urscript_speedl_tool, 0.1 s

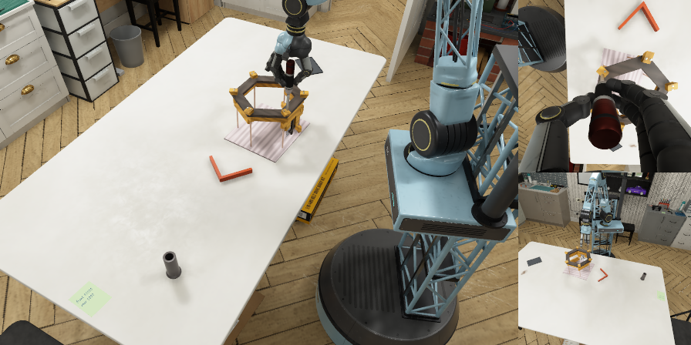R 109 816 1207, -4 100 2, -91 -5 40, 15, tips 0 -23 174, 30 11 175, 0 15 177, -30 95 176. Base. Camera 1154, 0 73 68, 100 0 0

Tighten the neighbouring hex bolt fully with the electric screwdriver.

speedl(in_tool([-0.005, -0.004, 0.006, 0.00, 0.00, 0.00]), a=5)
rq_move(254)
set_thumb([0.000, 0.000, 0.000])
set_index([0.000, 0.000, 0.000])
set_middle([0.000, 0.000, 0.000])
set_ring([0.000, 0.000, 0.000])
set_base([0.000, 0.000, 0.00])
